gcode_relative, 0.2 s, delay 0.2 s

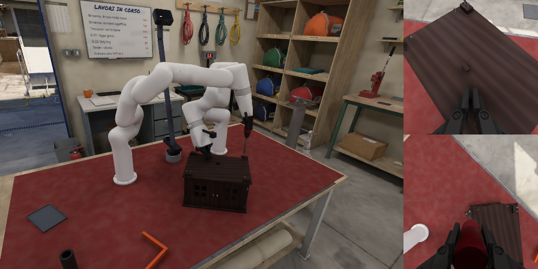R 431 192 375, 22 22 -95, 70 -72 0, 36. L 347 19 204, 58 10 -81, 17 -99 0, 7. Camera 1110 -556 762, -74 52 -42, 55 83 5

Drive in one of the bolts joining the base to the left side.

T1 G91 G1 X0.0 Y0.0 Z0.0 A0.0 B0.0 C0.0 S26.7
T2 G91 G1 X0.0 Y0.0 Z0.0 A0.0 B0.0 C0.0 S8.5
